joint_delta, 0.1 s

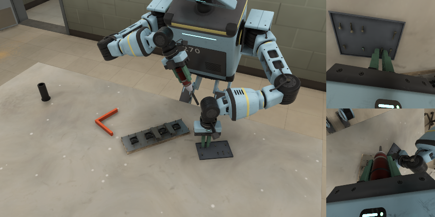R joints 106 26 -65 122 -90 82 -77, 383 17 243, 0 50 -86, 17 85 50, 36. L joints 103 36 -92 97 -104 81 87, 508 174 15, 0 1 -100, 42 -91 -1, 10. Torso joints 387. Base. Camera 1352 357 921, -70 -32 -64, -42 91 0

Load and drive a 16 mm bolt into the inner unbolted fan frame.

R500500501500501500500490 L500500500500500500500490 B500500500
